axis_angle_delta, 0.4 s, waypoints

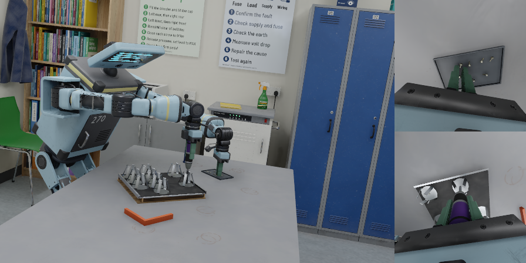R 625 -34 165, 1 0 -100, 81 -58 1, 33. L 643 277 16, -1 0 -100, -69 72 0, 8. Base. Camera 1483 -1686 649, -44 88 -20, 88 47 11

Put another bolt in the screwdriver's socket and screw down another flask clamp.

right position: 0.1 0.0 -0.5; rotation: 0.94 -0.32 0.07 0.3; gripper: 0.0
left position: 0.0 0.0 -0.3; rotation: -0.15 0.80 -0.59 0.1; gripper: 0.9
base: 0.0 0.0 0.0
